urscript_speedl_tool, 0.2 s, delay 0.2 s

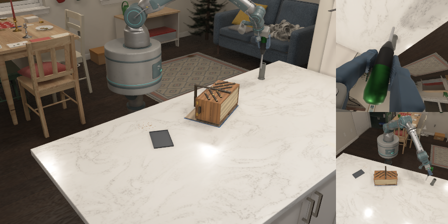R 565 647 2086, 28 84 46, -85 0 53, 36. Base. Camera 1674, -1 47 88, 100 1 0

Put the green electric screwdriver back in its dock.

speedl(in_tool([-0.039, 0.006, 0.011, 0.00, 0.00, 0.00]), a=5)
rq_move(255)
set_base([0.000, 0.000, 0.00])
